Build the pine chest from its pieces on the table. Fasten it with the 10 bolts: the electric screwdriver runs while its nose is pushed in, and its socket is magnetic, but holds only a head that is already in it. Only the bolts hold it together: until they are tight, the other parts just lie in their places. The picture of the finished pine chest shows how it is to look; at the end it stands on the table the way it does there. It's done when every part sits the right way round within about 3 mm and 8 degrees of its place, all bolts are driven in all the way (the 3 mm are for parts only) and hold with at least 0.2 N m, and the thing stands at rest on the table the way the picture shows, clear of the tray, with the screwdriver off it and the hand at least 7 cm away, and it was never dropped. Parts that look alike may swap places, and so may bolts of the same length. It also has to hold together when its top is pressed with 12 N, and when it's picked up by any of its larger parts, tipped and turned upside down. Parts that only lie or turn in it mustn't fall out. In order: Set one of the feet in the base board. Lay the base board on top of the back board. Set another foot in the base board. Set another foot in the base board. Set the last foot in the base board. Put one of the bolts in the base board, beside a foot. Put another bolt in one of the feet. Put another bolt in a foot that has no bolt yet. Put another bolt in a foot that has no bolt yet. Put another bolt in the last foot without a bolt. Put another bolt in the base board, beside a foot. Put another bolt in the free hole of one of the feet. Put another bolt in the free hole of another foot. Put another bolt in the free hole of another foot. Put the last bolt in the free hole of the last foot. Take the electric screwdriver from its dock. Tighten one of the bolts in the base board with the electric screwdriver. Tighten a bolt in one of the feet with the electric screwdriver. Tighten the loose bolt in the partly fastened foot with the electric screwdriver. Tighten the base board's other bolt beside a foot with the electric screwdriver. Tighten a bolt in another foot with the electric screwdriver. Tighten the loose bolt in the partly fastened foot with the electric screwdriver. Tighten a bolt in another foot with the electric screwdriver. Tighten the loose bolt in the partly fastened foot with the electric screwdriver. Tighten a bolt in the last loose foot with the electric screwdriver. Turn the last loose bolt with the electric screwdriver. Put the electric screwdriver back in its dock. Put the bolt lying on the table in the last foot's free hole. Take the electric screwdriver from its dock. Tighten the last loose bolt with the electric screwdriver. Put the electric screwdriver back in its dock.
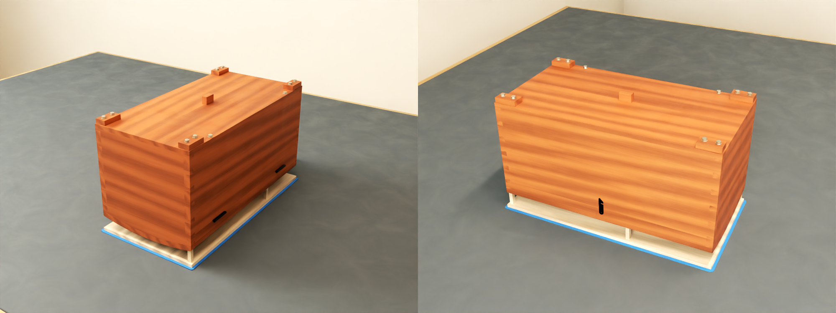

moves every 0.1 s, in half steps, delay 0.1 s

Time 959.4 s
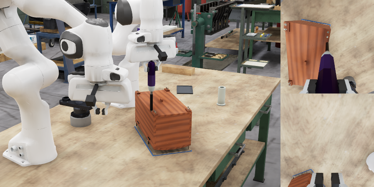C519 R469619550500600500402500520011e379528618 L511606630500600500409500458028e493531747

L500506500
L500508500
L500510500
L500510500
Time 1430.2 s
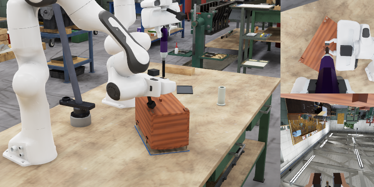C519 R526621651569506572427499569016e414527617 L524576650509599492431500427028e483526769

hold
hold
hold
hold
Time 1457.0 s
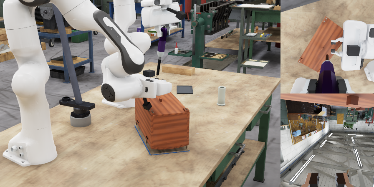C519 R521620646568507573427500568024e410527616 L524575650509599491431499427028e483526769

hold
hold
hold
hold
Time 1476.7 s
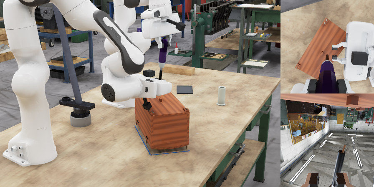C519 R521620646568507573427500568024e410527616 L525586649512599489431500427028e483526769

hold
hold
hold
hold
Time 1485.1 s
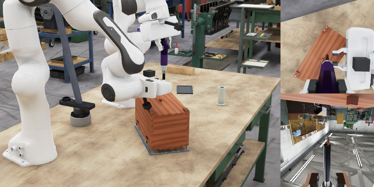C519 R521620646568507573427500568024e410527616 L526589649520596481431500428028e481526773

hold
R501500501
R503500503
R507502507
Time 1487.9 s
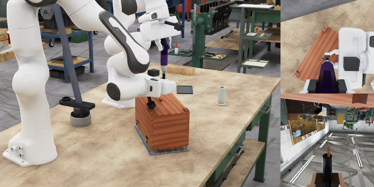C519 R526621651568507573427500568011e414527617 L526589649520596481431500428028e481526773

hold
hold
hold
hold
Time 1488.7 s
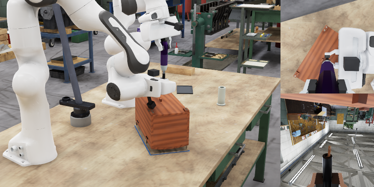C519 R526621651568507573427500568011e414527617 L526589649520596481431500428028e481526773

hold
hold
hold
hold
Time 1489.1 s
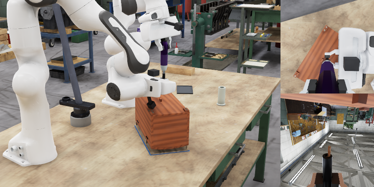C519 R526621651568507573427500568011e414527617 L526589649520596481431500428028e481526773

hold
hold
hold
hold
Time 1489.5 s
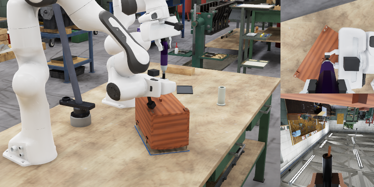C519 R526621651568507573427500568011e414527617 L526589649520596481431500428028e481526773

hold
hold
hold
hold
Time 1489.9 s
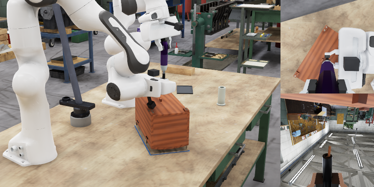C519 R526621651568507573427500568011e414527617 L526589649520596481431500428028e481526773

hold
hold
hold
hold
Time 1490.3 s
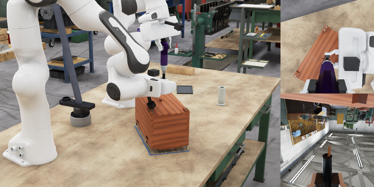C519 R526621651568507573427500568011e414527617 L526589649520596481431500428028e481526773

hold
hold
hold
hold
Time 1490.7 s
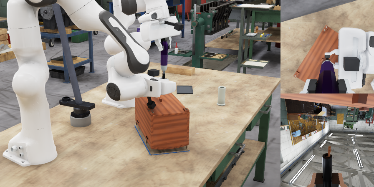C519 R526621651568507573427500568011e414527617 L526589649520596481431500428028e481526773

hold
hold
hold
hold
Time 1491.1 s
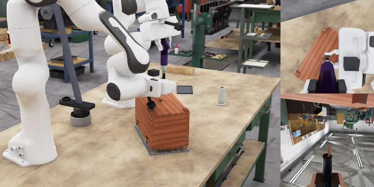C519 R526621651568507573427500568011e414527617 L526589649520596481431500428028e481526773

hold
hold
hold
hold
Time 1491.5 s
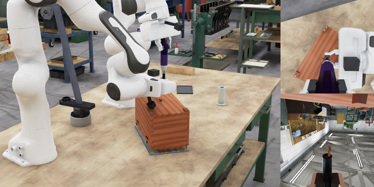C519 R526621651568507573427500568011e414527617 L526589649520596481431500428028e481526773

hold
hold
hold
hold
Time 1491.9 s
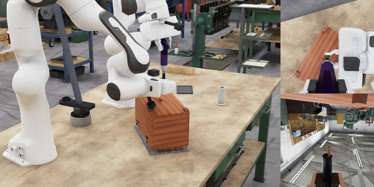C519 R526621651568507573427500568011e414527617 L526589649520596481431500428028e481526773

hold
hold
hold
hold
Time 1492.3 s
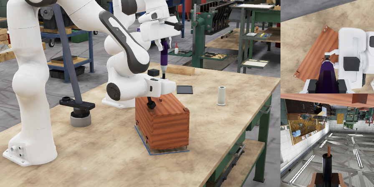C519 R526621651568507573427500568011e414527617 L526589649520596481431500428028e481526773

hold
hold
hold
hold
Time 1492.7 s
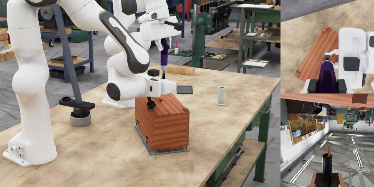C519 R526621651568507573427500568011e414527617 L526589649520596481431500428028e481526773

hold
hold
hold
hold
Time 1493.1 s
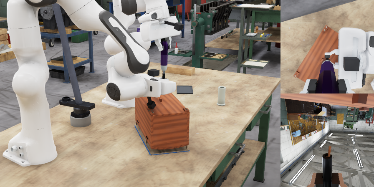C519 R526621651568507573427500568011e414527617 L526589649520596481431500428028e481526773

hold
hold
hold
hold
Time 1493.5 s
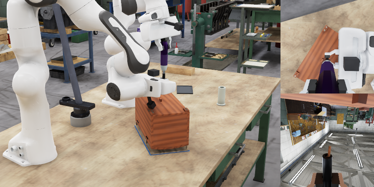C519 R526621651568507573427500568011e414527617 L526589649520596481431500428028e481526773

hold
hold
hold
hold
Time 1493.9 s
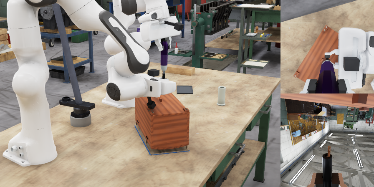C519 R526621651568507573427500568011e414527617 L526589649520596481431500428028e481526773

hold
hold
hold
hold
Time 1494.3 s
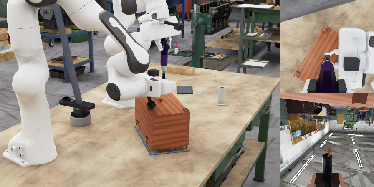C519 R526621651568507573427500568011e414527617 L526589649520596481431500428028e481526773

hold
hold
L500500500500500500514
L500500500500500500508
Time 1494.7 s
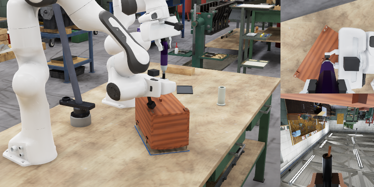C519 R526621651568507573427500568011e414527617 L526589649520596481431500428028e481526773

hold
hold
hold
L499500501503500503500
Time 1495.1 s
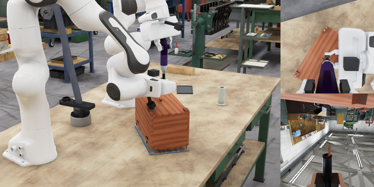C519 R526621651568507573427500568011e414527617 L526589649520596481431500428036e481526773

L499502501507500507500
L499504501512500513500
L499506501516500518500
L497504503519500518500
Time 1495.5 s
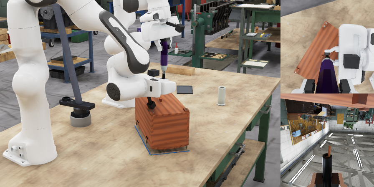C519 R526621651568507573427500568011e414527617 L525589649512599488431500428036e483526769

L496504504519498518500
L497504503515500516500
L499504501511500512500
hold
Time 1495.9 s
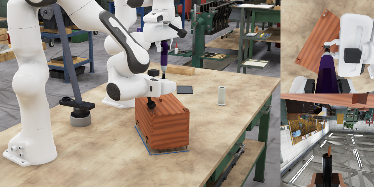C519 R526621651568507573427500568011e414527617 L525590650501600499431500428036e486527764

hold
hold
L500500500501500501464
hold
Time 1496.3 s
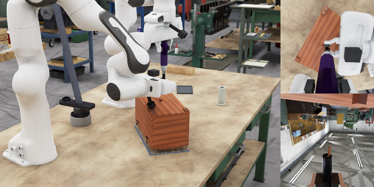C519 R526621651568507573427500568011e414527617 L524590650500600500431500427031e486527763

L501500499500500500500
hold
hold
L500500500
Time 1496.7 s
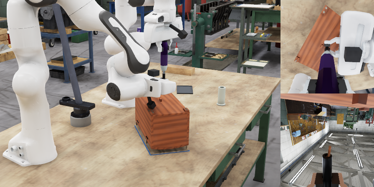C519 R526621651568507573427500568011e414527617 L524590650500600500431500428028e486527763

hold
hold
hold
hold
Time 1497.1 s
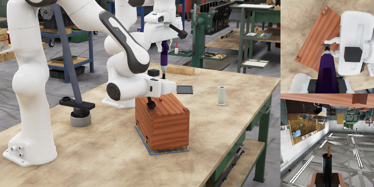C519 R526621651568507573427500568011e414527617 L524590650500600500431500427028e486527763

hold
hold
hold
hold
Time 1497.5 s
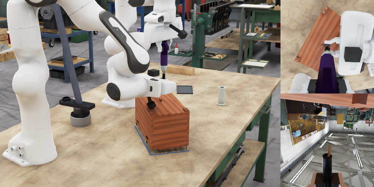C519 R526621651568507573427500568011e414527617 L524590650500600500431500427028e486527763

hold
hold
hold
hold
